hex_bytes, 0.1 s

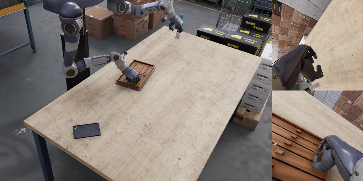R 55 1098 1479, 11 98 17, 92 -4 -40, 14, tips 18 27 106, 17 68 108, 7 44 74, -10 40 66, -21 39 59. L 349 837 1784, 4 91 41, -94 -11 33, 13, tips 18 -27 106, 17 -67 107, 7 -43 74, -10 -40 66, -21 -39 59. Base. Camera 1115, 4 62 78, 100 -7 0

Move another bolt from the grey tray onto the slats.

8078007D7800800800D7D800800800800800800800800800800800800800800800800800800800800800DD5800800800800800800800800800800800800800800800800800800
